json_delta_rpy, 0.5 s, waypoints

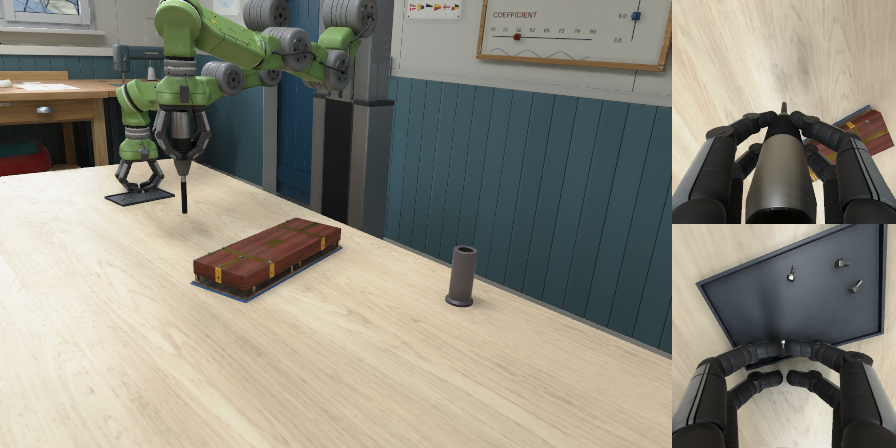R 564 -82 2, -1 -5 -100, 99 -15 0, 3, tips 18 -9 131, 18 10 131, -18 10 131, -18 -9 131. L 635 342 192, 1 -1 -100, -96 29 -1, 12, tips 19 13 145, 18 -15 145, -18 -12 144, -18 12 144. Base. Camera 1109 1362 423, -62 -72 -32, -76 64 5

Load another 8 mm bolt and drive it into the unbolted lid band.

{"right": {"position": {"x": -0.1, "y": -0.1, "z": 0.2}, "grip": 0.00, "thumb": {"thumb_x": 0.0, "thumb_y": 4.7, "thumb_z": -1.9}, "index": {"index_x": 0.0, "index_y": -8.0, "index_z": -2.5}, "middle": {"middle_x": 0.0, "middle_y": -6.5, "middle_z": -1.8}, "ring": {"ring_x": 0.0, "ring_y": 6.2, "ring_z": -1.8}}, "left": {"position": {"x": -0.2, "y": -0.2, "z": 1.5}, "grip": 0.00, "thumb": {"thumb_x": -2.1, "thumb_y": -17.2, "thumb_z": -8.1}, "index": {"index_x": 7.0, "index_y": 28.0, "index_z": -15.0}, "middle": {"middle_x": 8.0, "middle_y": 21.0, "middle_z": -10.0}, "ring": {"ring_x": 7.0, "ring_y": -25.0, "ring_z": -14.0}}, "base": {"forward": 0.0, "left": -0.1, "turn_left": 0.0}}
